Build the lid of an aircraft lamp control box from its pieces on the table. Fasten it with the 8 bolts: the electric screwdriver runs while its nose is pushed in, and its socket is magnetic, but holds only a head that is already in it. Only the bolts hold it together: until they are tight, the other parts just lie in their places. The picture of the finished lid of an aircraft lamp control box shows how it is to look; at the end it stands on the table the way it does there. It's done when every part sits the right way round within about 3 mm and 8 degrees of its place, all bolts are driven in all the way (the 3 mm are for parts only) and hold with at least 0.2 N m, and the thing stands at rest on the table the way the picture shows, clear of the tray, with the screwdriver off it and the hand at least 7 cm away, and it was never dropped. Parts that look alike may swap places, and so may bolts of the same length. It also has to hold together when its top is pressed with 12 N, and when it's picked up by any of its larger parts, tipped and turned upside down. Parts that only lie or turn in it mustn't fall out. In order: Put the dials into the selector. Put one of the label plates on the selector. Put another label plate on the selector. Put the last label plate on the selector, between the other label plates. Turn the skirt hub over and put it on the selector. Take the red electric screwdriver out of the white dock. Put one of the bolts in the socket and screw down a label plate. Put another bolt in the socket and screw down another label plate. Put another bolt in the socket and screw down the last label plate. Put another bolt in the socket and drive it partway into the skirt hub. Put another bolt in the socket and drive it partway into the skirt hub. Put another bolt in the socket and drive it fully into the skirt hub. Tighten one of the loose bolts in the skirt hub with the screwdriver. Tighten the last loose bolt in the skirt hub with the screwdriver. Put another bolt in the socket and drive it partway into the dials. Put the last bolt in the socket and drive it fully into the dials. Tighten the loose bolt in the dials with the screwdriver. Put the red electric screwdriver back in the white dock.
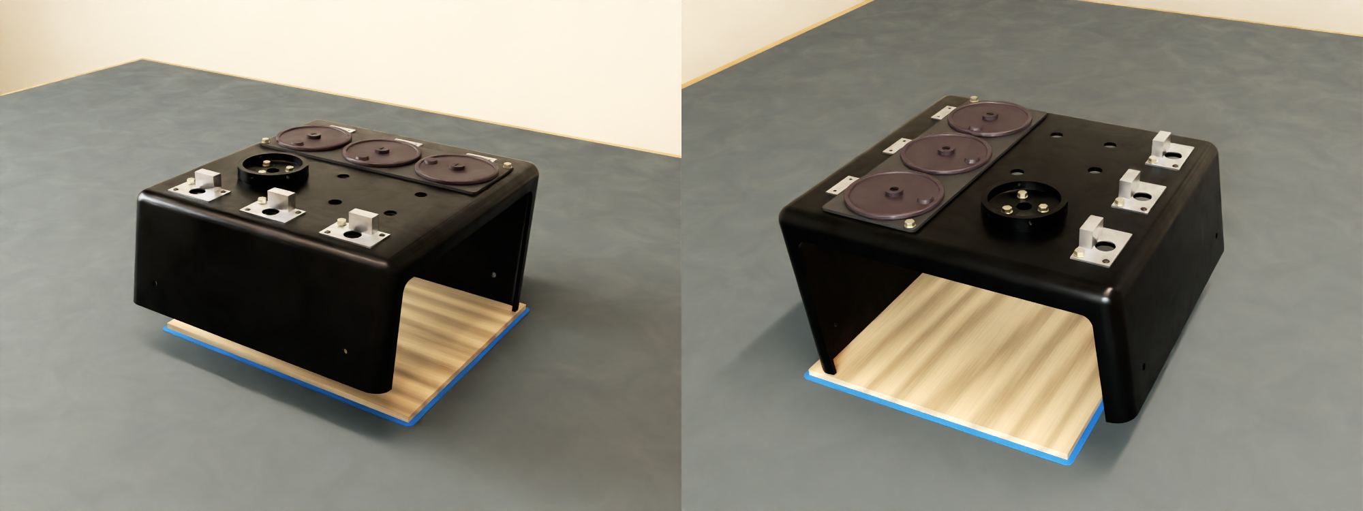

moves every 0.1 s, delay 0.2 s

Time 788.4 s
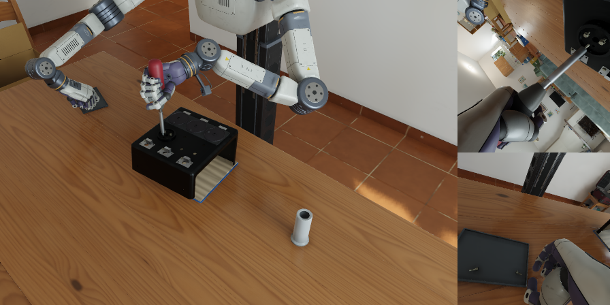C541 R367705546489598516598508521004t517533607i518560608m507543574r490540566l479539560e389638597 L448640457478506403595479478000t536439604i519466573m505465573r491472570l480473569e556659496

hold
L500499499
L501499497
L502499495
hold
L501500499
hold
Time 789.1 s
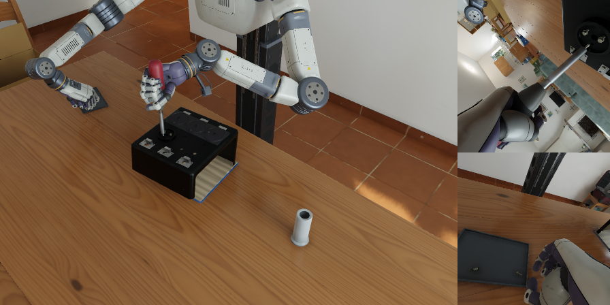C541 R367705546489598516598508521004t517533607i518560608m507543574r490540566l479539560e389638597 L448640456478506403595479478000t536439604i519466573m505465573r491472570l480473569e557659495

L500501501501500500500
L500501501
L500502501
L500502500m501492477
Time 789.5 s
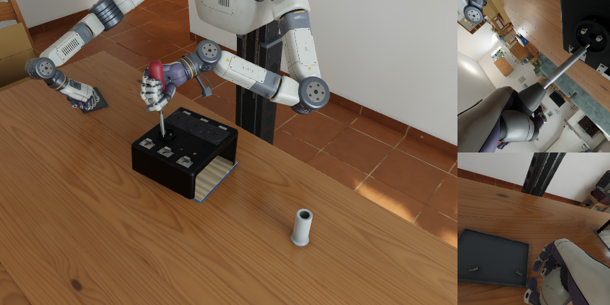C541 R367705546489598516598508521004t517533607i518560608m507543574r490540566l479539560e389638597 L448640456478506403595480478000t536439604i519466573m505465573r491472570l480473569e557659495

L500502500
L500502501
L500502501
L500502500
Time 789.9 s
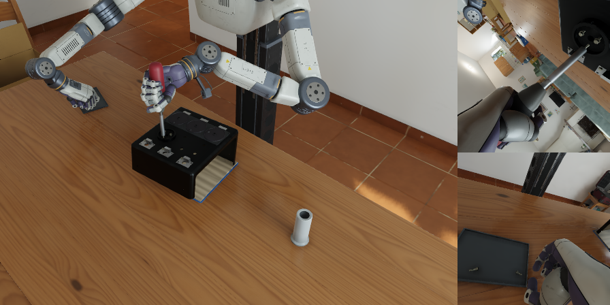C541 R367705546489598516598508521004t517533607i518560608m507543574r490540566l479539560e389638597 L448641456478506403595480478000t536439604i519466573m506465573r491472570l480473569e557659496

L501502500
L501503501
L501503501
L500499500
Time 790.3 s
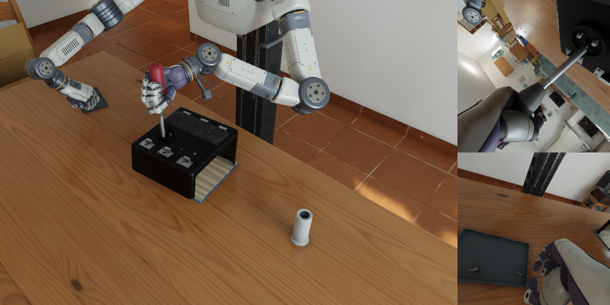C541 R367705546489598516598508521004t517533607i518560608m507543574r490540566l479539560e389638597 L448642456478506403595480477000t536439604i519466573m506465573r491472570l480473569e558659496

Li502491483
hold
hold
hold
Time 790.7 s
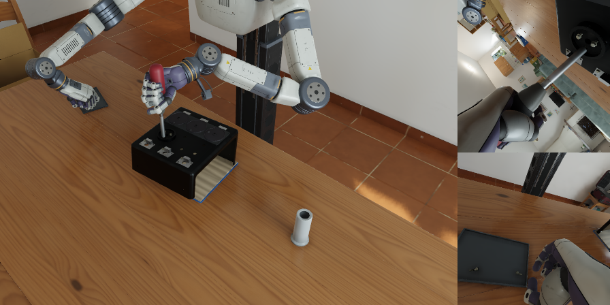C541 R367705546489598516598508521004t517533607i518560608m507543574r490540566l479539560e389638597 L448642456478506403595480478000t536439604i519466573m506465573r491472570l480473569e558659496

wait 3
Ll497486480
hold
hold
L500499501i501491483
L500500501
L500501501m500492477l498487479
hold
L500502500r498487479
hold
L500501500
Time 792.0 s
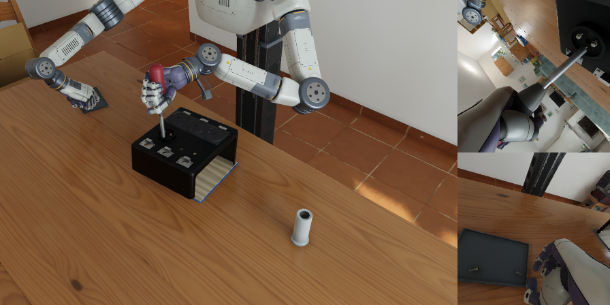C541 R367705547489598516598508521004t517533607i518560608m507543574r490540566l479539560e389638596 L448642456478506403595480478000t536439604i519466573m505465573r491472570l479473569e558660496

L501500500
hold
L501500501t499489493
L501500502
L500499502
hold
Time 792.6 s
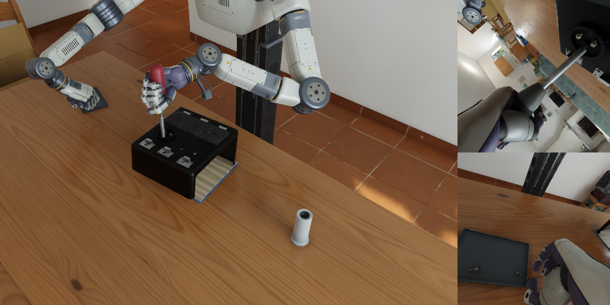C541 R367705547489598516598508521004t517533607i518560608m507543574r490540566l479539560e389638597 L449642456478506403595480478000t536439604i519466573m505465573r491472570l479473569e558659496

L498500502t498489494
L498499501
L498499500
L499499499m501492477
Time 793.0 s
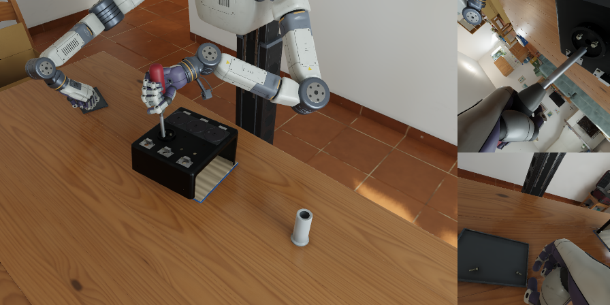C541 R367705546489598516598508521004t517533607i518560608m507543574r490540566l479539560e389638596 L448642456478506403595480478000t536439604i519466573m505465573r491472570l479473569e558660496

L500499499i502491483
L501499499
L502500499l499486479
L503499500
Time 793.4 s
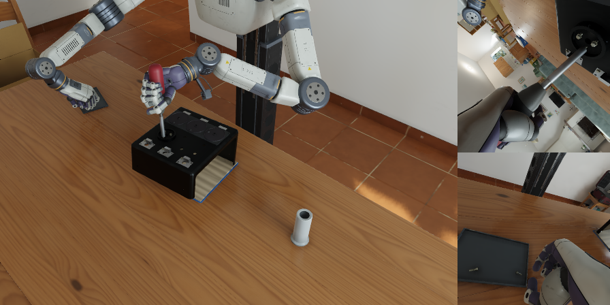C541 R367705546489598516598508521004t517533607i518560608m507543574r490540566l479539560e389638596 L448642456478507403595479477000t536439604i520466573m506465573r491472570l479473569e557659496

L503500501
L502500502
L500500503l498487478
L499500503
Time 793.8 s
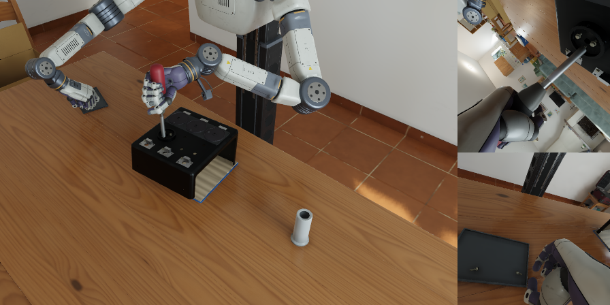C541 R367705547489598516598508521004t517533607i518560608m507543574r490540566l479539560e389638597 L449642456478506403595480478000t537439604i520466573m506465573r491472570l480472569e558659496

L498501503r499486479
L497501502t497488493
L497500500
L497500499i501491483
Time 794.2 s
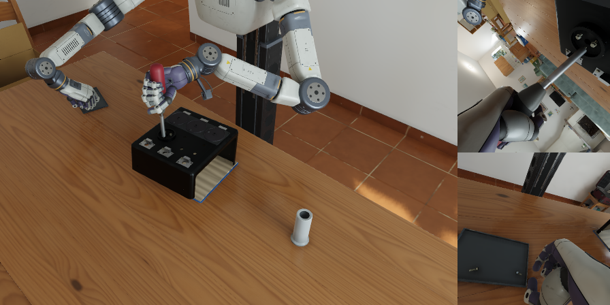C541 R367705546489598516598508521004t517533607i518560608m507543574r490540566l479539560e389638596 L449642456478506403595480478000t537439604i520466573m506465573r491472570l479473569e558660497

L498500498
L500500498l498487479
L503500498
L504499499
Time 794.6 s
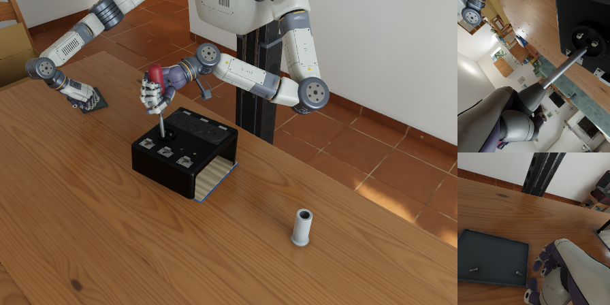C541 R367705547489598516598508521004t517533607i518560608m507543574r490540566l479539560e389638597 L448642456478507403595479477000t536439604i519466573m506465573r492472570l480473569e557659496

L504499501
hold
L502500501
L501500501
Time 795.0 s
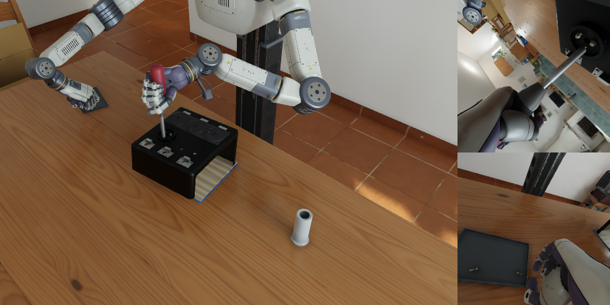C541 R367705546489598516598508521004t517533607i518560608m507543574r490540566l479539560e389638597 L449642456478507403595480477000t536439604i519466573m506465573r492472570l479473569e558659496

Lr498486479
hold
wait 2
Lm500492477
hold
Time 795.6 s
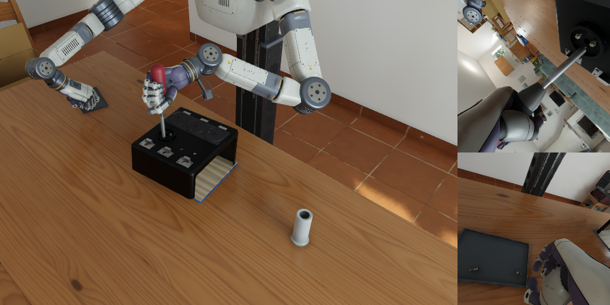C541 R367705546489598516598508521004t517533607i518560608m507543574r490540566l479539560e389638597 L449642456479506403596480478000t536439604i519466573m506465573r491472570l479473569e559659497

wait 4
Lt498488493i502491483
hold
hold
L500501500
L499503500
L498504500
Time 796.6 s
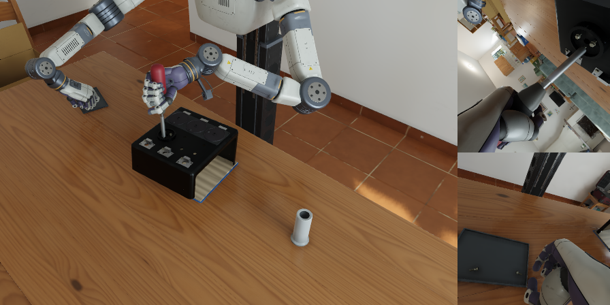C541 R367705547489598516598508521004t517533607i518560608m507543574r490540566l479539560e389638597 L449642456479506403596480478000t536439604i520466573m505465573r491472570l479473569e559659497

L499505500
hold
L500504500m501492477
L500505500
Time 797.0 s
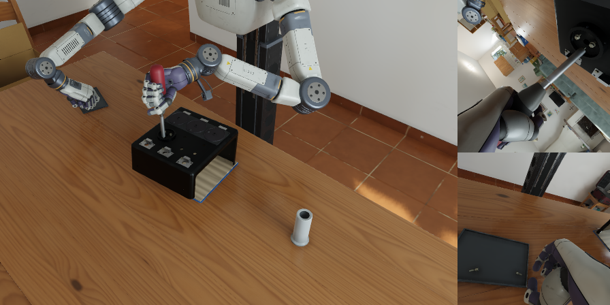C541 R367705547489598516598508521004t517533607i518560608m507543574r490540566l479539560e389638596 L449643456478507403595480478000t536439604i520466573m505465573r491472570l479473569e558660497

Lt498488492
hold
L500505500
hold
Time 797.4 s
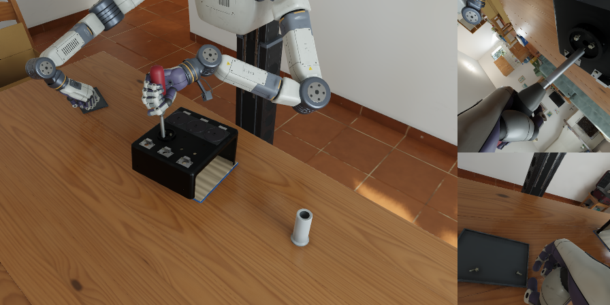C541 R367705547489598516598508521004t517533607i518560608m507543574r490540566l479539560e389638597 L449643456478507403595480478000t536439604i520466573m505465573r491472570l479473569e558660497

L500505501
hold
L500505501l498486480
hold
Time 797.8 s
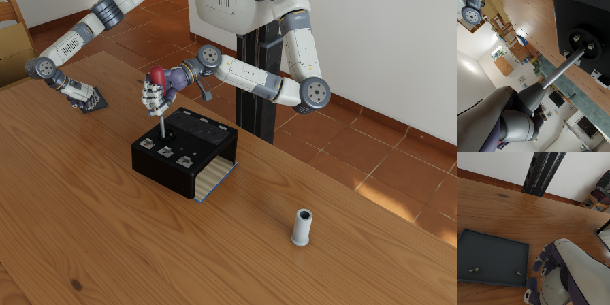C541 R367705547489598516598508521004t517533607i518560608m507543574r490540566l479539560e389638596 L449643456479507403595480478000t536438604i520466573m505465573r491472570l479473569e558660497

L500505501i501491483
hold
L500506501t498489494
hold
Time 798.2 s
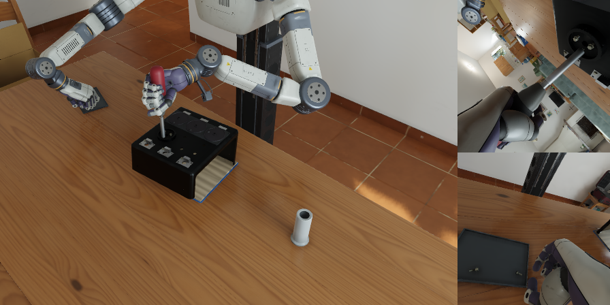C541 R367705547489598516598508521004t517533607i518560608m507543574r490540566l479539560e389638596 L449644456479507403595480478000t536438604i520466573m505465573r491472570l479473569e558660497

hold
hold
hold
hold
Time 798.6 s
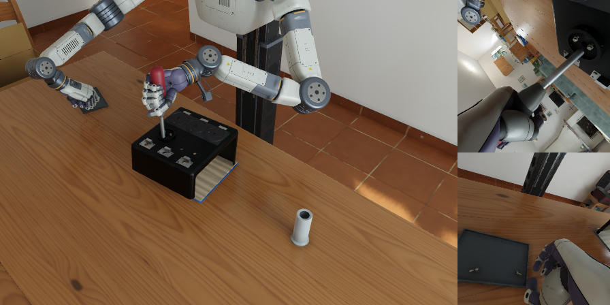C541 R367705547489598516598508521004t517533607i518560608m507543574r490540566l479539560e389638597 L449644456479507403595480478000t536439604i519466573m505465574r491472570l479473569e558660497

Lt498488493
L500505501
Li502491483
L500506501t498488492l498487479
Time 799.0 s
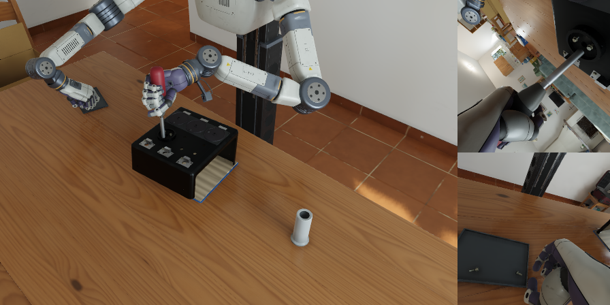C541 R367705547489598516598508521004t517533607i518560608m507543574r490540566l479539560e389638597 L449644456479507403595480478000t536439604i519466573m505465574r491472570l479473569e558660497

hold
hold
hold
hold
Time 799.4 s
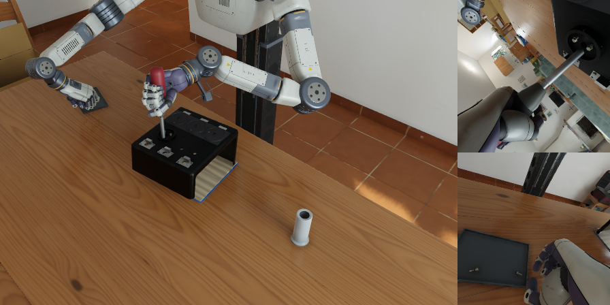C541 R367705547489598516598508521004t517533607i518560608m507543574r490540566l479539560e389638597 L449644456479507403595480478000t536438604i520466573m505465573r491472570l479473569e558660497

hold
hold
hold
hold
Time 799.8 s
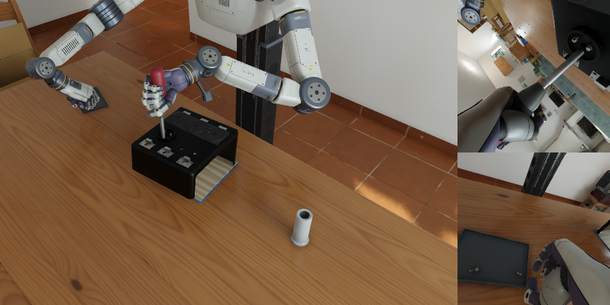C541 R367705547489598516598508521004t517533607i518560608m507543574r490540566l479539560e389638597 L449644456479507403595480478000t536438604i520466573m505465573r491472570l479473569e558660497

L500505501t497489493
L500506501
hold
hold
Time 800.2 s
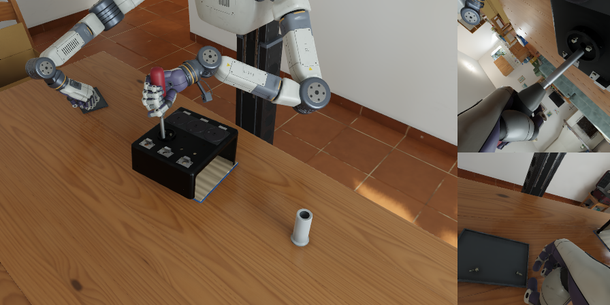C541 R367705547489598516598508521004t517533607i518560608m507543574r490540566l479539560e389638597 L449644456479507403595480478000t536438604i520466573m505465573r491472570l479473569e558660497

Lt498489494
hold
hold
hold
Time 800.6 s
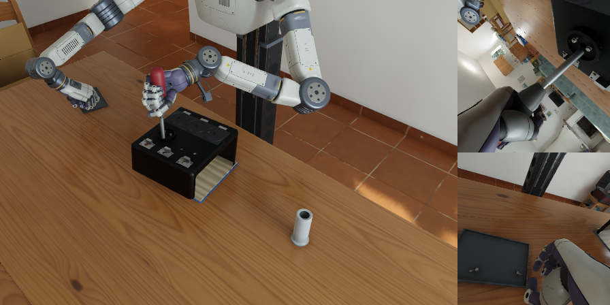C541 R367705547489598516598508521004t517533607i518560608m507543574r490540566l479539560e389638597 L449644456479507403596480478000t536438603i520466573m505465574r491472570l479473569e558660497

hold
hold
hold
L500504501
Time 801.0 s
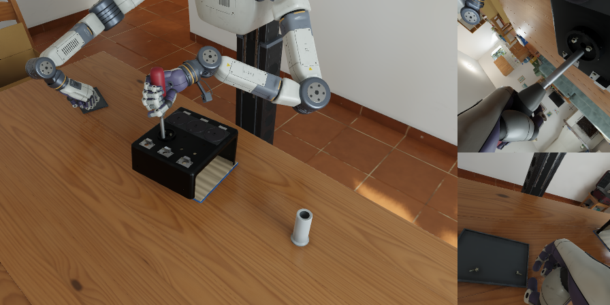C541 R367705547489598516598508521004t517533607i518560608m507543574r490540566l479539560e389638597 L449644456479507403596480478000t536438604i520466573m505465574r491472570l479473569e558660497

L500501501
L500498501
L500496501
L500496501
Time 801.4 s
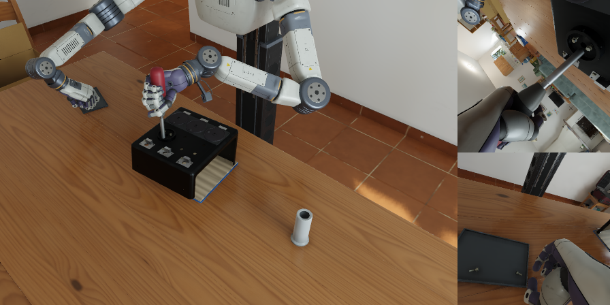C541 R367705547489598516598508521004t517533607i518560608m507543574r490540566l479539560e389638597 L449644456479507403595480478000t536438604i520466573m505465574r491472570l479473569e558660497

L500496501
L500494501i501491483
L500493502
L500493502l499486479
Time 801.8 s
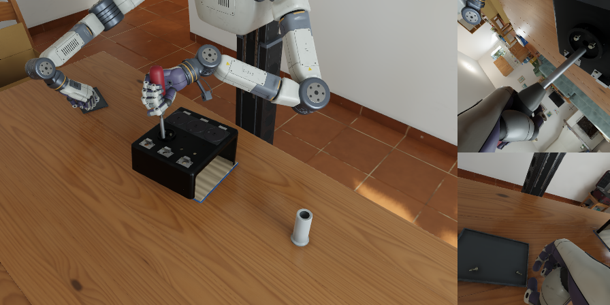C541 R367705546489598516598508521004t517533607i518560608m507543574r490540566l479539560e389638597 L449643456479507403595480478000t536438604i520466573m506465573r491472570l479473569e558660497

L499496502
L499497501
hold
Ll498487479
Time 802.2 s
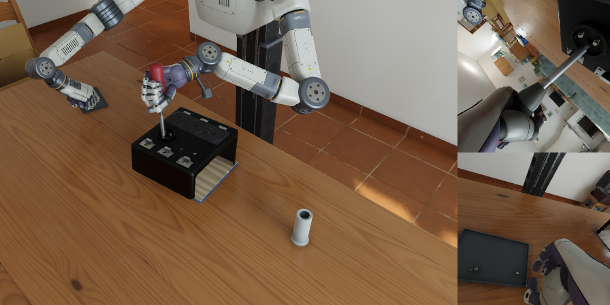C541 R367705546489598516598508521004t517533607i518560608m507543574r490540566l479539560e389638597 L448641456478506403595480478000t536438604i519466573m506465573r491472570l480473569e557659496

hold
hold
Lm500492477
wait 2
Lt498488492l498487479
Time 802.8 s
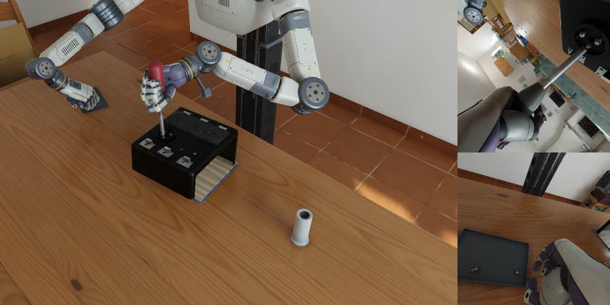C541 R367705546489598516598508521004t517533607i518560608m507543574r490540566l479539560e389638597 L448641456478506403595480478000t536438604i520466573m506465573r491472570l479473569e557659496

hold
hold
hold
hold
hold
Lt497489493
hold
Lt497489494
hold
Lt498489494
hold
hold
hold
Lm501492477
hold
hold
Li502491482
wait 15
Lr499486480
hold
L500498501m500492477
L503494502
L507489504
L512489506
L515493508
L511501506
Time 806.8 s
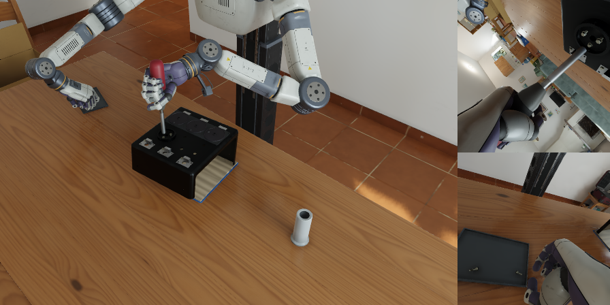C541 R367705546489598516598508521004t517533607i518560608m507543574r490540566l479539560e389638597 L449639457478506403595480477000t536438604i520466573m505465573r492472570l479473569e558658495

L505506502
L500507500i501491483r498486479
L499504500
L500501500t498488492
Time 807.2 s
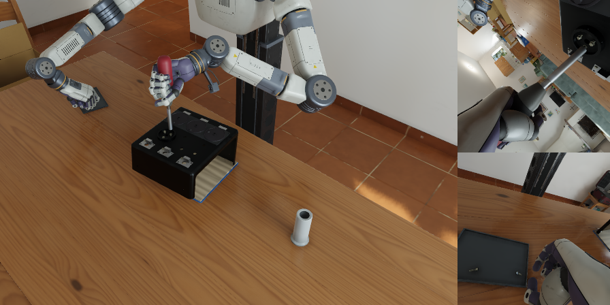C541 R367705546489598516598508521004t517533607i518560608m507543574r490540566l479539560e389638596 L454639459478506403595480477000t536438604i520466573m505465573r492472570l479473569e562658496

hold
hold
hold
Lt498489493
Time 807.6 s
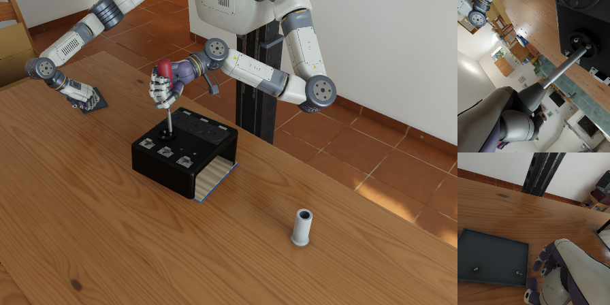C541 R367705546489598516598508521004t517533607i518560608m507543574r490540566l479539560e389638597 L454640459478506403595480477000t536438604i519466573m505465573r491472570l479473569e562658497

hold
hold
Lt498489494
hold
hold
Lm501492477
hold
hold
hold
Lt497488493
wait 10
Lr498486480
hold
hold
Lm500492477
hold
Ll498486480
Lt498488492
hold
hold
hold
L500499500
L499500498
L499502497i502492482l498487479
L500502498
L500502500t498489493
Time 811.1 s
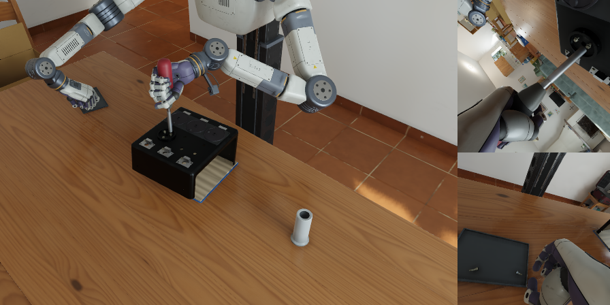C541 R367705546489598516598508521004t517533607i518560608m507543574r490540566l479539560e389638597 L453640459478506403595480478000t536438604i519466573m505465574r491472570l479472569e562658497

L500502501
L500502501
L500502500t497489494
L501502500m501492477
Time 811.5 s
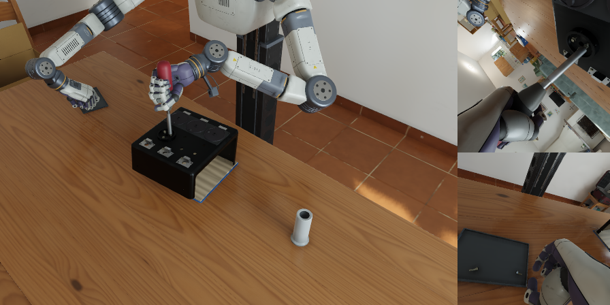C541 R367705546489598516598508521004t517533607i518560608m507543574r490540566l479539560e389638597 L453641458478506403595480478000t537438603i520466573m505465573r491472570l479473569e563658497

L501502501
L500499500r498486479
hold
hold
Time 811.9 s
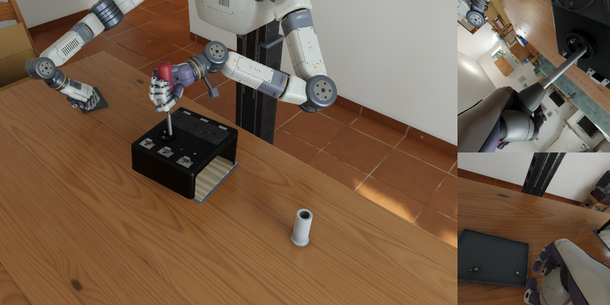C541 R367705547489598516598508521004t517533607i518560608m507543574r490540566l479539560e389638597 L453642458478506403595480478000t536438604i520466573m506465574r491472570l479473569e563658497

hold
hold
hold
hold
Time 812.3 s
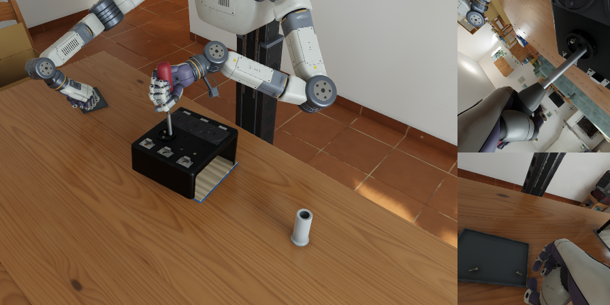C541 R367705546489598516598508521004t517533607i518560608m507543574r490540566l479539560e389638597 L453642458478507403595480477000t536438604i520466573m506465574r491472570l479473569e563658497

L500499501
hold
Li501491483
Lr499486479
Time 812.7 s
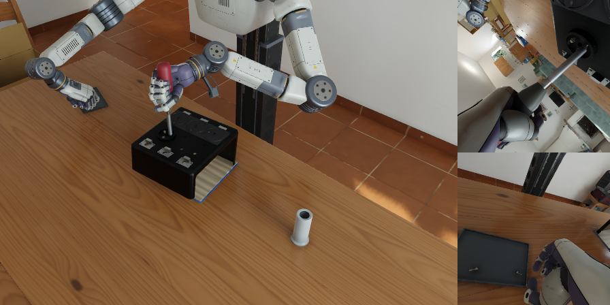C541 R367705546489598516598508521004t517533607i518560608m507543574r490540566l479539560e389638597 L453642458478506403595480478000t536438604i520466573m506465574r491472570l479473569e563658497

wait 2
L501500501
L502500501
L502501501
L500501501t498489493
Lm500492477
